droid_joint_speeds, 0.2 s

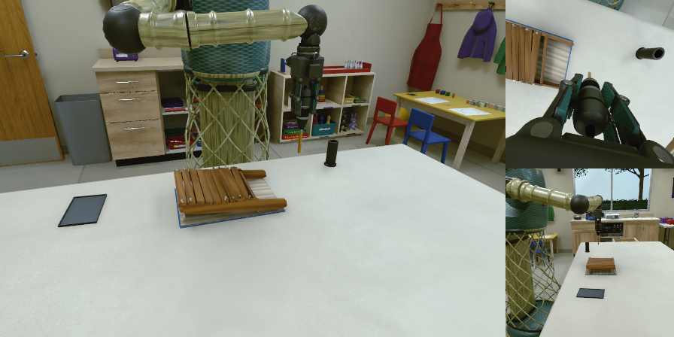R joints 76 7 93 103 77 94 84, 566 232 272, 0 1 -100, -21 98 1, 35. Torso joints 811. Base. Camera 1463 5 517, -89 8 -45, 8 100 2

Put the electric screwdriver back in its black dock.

[-0.03, -0.34, -0.02, -0.02, -0.03, 0.06, 0.31, 0.78, 0.000, 0.000, 0.000, 0.00]
